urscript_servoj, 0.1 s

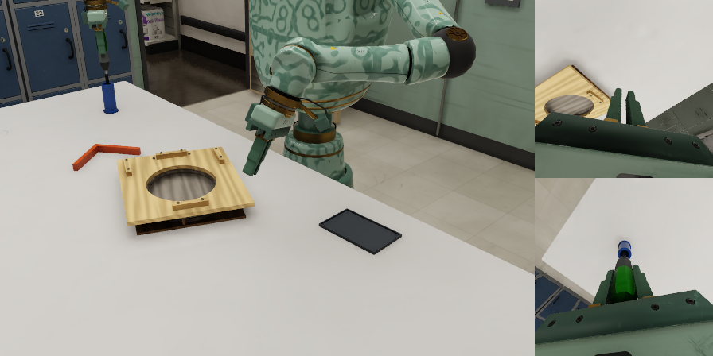R joints 93 90 -103 89 116 -90 56, 355 -588 968, -1 0 -100, 51 86 0, 30. L joints 43 60 -47 106 82 -80 -5, 507 327 943, 40 -14 -91, 84 45 30, 9. Torso joints 380. Base. Camera 1092 1045 1402, -58 -67 -46, -75 66 0
servoj([1.6238, 1.5743, -1.8038, 1.5585, 2.0309, -1.5632, 0.9859]) # right
rq_move(185) # right
servoj([0.7445, 1.0523, -0.8123, 1.8439, 1.4249, -1.3929, -0.0932]) # left
rq_move(233) # left
set_torso([0.380])
set_base([0.000, 0.000, 0.0000])

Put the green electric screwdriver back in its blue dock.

servoj([1.5674, 1.5503, -1.8372, 1.5335, 1.9931, -1.4472, 0.9387]) # right
rq_move(219) # right
servoj([0.7438, 1.0530, -0.8120, 1.8437, 1.4250, -1.3917, -0.0942]) # left
set_base([0.000, 0.000, -0.0005])
